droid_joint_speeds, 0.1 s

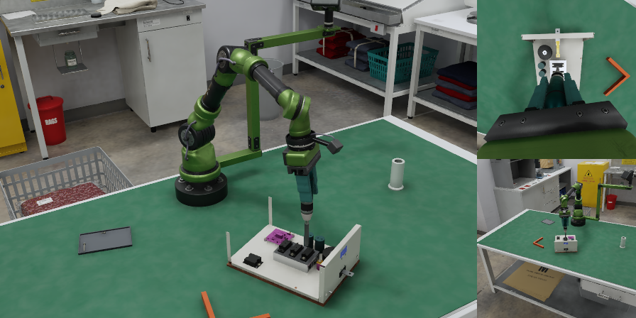R joints -25 28 -27 75 -7 86 116, 495 76 230, 12 9 -99, 59 -81 0, 30. Camera 1417 -569 905, -79 40 -46, 47 88 -4

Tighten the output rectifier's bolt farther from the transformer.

[0.13, 0.04, -0.01, -0.12, -0.02, 0.13, -0.16, 0.78]
